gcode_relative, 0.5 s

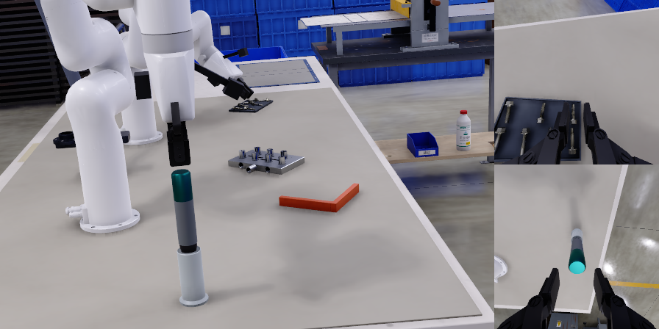R 252 -718 265, 0 0 -100, 9 -100 0, 50. L 374 581 68, 64 -38 -66, -41 -90 12, 20. Camera 347 -1870 588, 1 95 -30, 100 -3 -7

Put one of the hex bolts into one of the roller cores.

T2 G91 G1 X0.2 Y1.3 Z-2.3
